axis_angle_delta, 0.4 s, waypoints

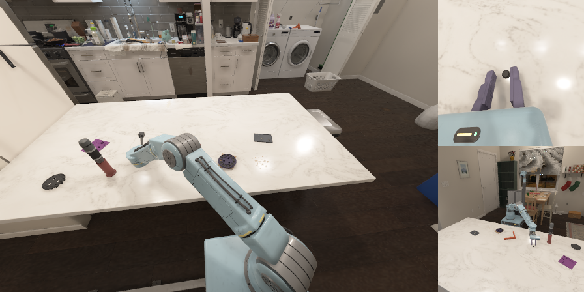R 660 525 786, 80 23 -56, 28 -96 0, 27. Base. Camera 21 175 1397, 71 -8 -70, -12 -99 0

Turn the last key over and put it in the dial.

position: 0.4 0.3 -1.3; rotation: 0.54 -0.58 0.61 0.1
